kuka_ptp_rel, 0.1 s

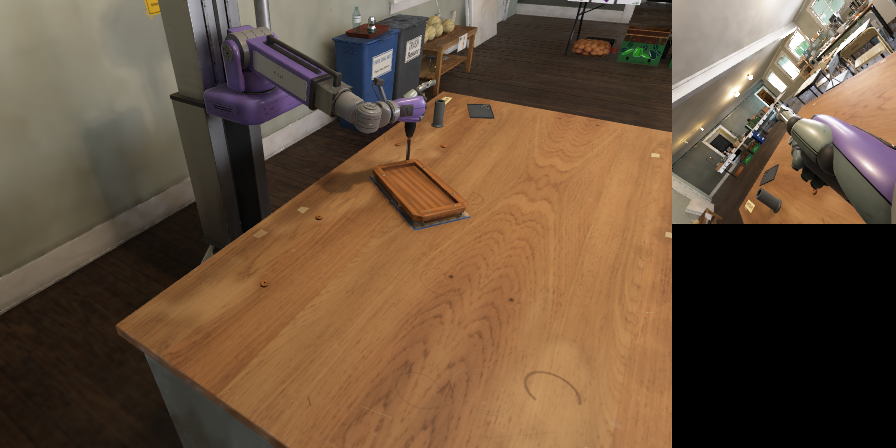R joints 11 79 53 88 -84 -12, 599 129 236, -34 94 -5, 94 34 -1, 0, tips 66 95 79, 22 31 68, 5 31 71, -10 30 73, -28 42 77. Torso joints 595. Base. Camera 1160 -1100 698, -47 67 -58, 82 57 -2

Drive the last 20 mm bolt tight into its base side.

; hold
